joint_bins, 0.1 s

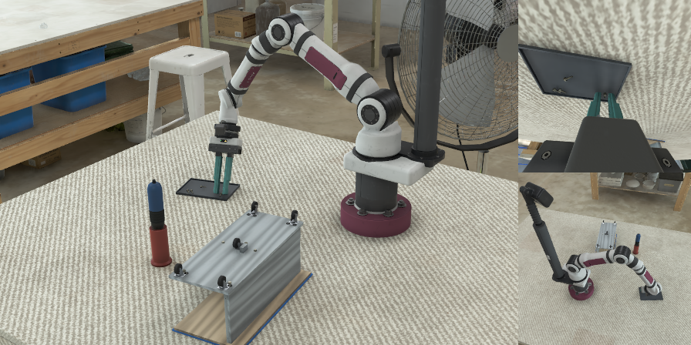R joints 90 54 90 17 61 27, 104 -406 19, 43 17 -89, -37 93 0, 13. Camera 1475 824 887, -71 -57 -41, -61 79 -3

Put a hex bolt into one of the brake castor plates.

129 128 126 126 133 127 64
